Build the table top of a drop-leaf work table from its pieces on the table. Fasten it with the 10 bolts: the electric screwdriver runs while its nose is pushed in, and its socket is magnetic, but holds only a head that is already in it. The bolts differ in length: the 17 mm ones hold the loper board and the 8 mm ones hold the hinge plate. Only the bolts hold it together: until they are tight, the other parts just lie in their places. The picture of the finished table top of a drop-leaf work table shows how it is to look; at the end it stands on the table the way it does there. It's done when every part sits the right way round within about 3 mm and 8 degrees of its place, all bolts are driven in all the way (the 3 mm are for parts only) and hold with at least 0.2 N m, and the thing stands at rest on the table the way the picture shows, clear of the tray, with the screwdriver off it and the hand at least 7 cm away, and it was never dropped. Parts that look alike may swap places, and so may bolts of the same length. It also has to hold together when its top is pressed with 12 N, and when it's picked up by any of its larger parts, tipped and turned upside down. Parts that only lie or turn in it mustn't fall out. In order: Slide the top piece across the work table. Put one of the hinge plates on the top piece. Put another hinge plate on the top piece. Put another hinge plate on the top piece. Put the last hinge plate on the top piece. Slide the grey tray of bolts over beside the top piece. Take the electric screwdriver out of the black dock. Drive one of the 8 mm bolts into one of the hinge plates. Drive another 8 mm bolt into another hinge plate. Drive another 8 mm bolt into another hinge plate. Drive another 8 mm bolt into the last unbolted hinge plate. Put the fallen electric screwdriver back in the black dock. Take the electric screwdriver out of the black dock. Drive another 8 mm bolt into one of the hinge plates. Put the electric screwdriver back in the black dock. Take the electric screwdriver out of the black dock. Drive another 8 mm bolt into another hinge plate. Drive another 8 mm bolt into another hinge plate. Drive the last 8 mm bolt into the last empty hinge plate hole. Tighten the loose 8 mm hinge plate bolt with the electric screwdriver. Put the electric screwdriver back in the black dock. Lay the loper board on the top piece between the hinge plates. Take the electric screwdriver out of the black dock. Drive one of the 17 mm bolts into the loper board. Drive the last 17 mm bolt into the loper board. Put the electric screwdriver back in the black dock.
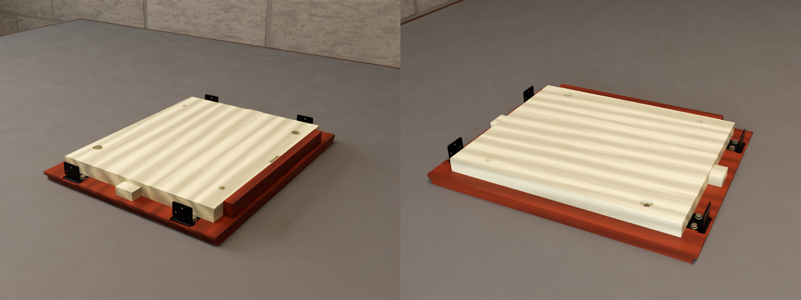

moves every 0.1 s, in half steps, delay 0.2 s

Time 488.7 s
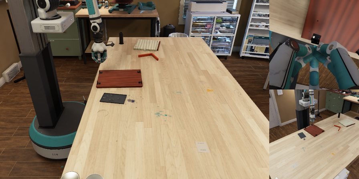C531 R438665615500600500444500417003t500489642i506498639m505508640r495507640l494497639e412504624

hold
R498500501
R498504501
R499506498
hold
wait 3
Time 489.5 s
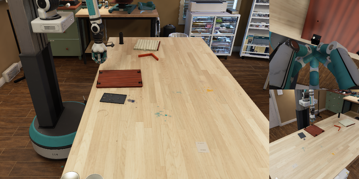C531 R438666615500600500444500417003t500489642i506498639m505508640r495507640l494497639e413505624

hold
R497500500
R497506500
hold
R500502500
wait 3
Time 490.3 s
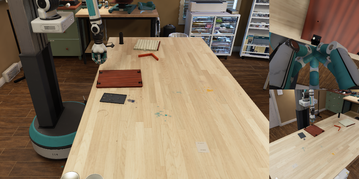C531 R438667615500600500444500417003t500489642i506498639m505508640r495507640l494497639e413506624

hold
R497502500
R497506500
R499506498
hold
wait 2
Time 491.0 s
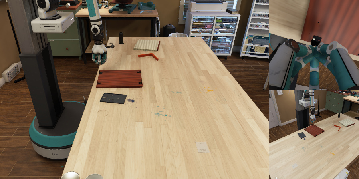C531 R438668615500600500444500417003t500489642i506498639m505508640r495507640l494497639e414507624

hold
hold
R497502500
R497506500
R499506498
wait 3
